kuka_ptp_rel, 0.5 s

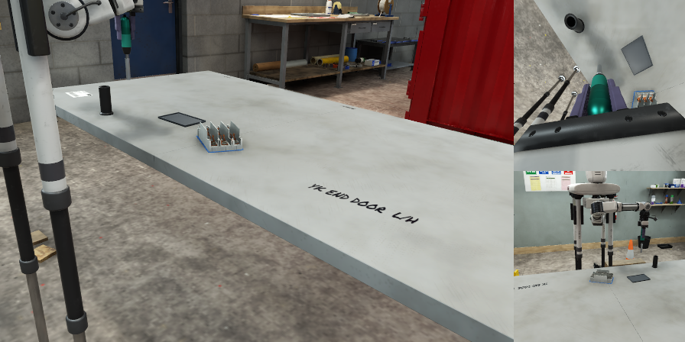R joints 19 110 -81 116 -67 89 23, 549 284 1048, -1 0 -100, 97 -26 -1, 30. Torso joints 655. Base. Camera -194 -1081 1210, 65 65 -38, 72 -70 4

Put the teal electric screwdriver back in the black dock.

PTP_REL {A1 -18.54, A2 -2.10, A3 -4.02, A4 -14.02, A5 -3.31, A6 2.16, A7 4.11}
GRIP(0.5)
SET_torso({t1 1.5})
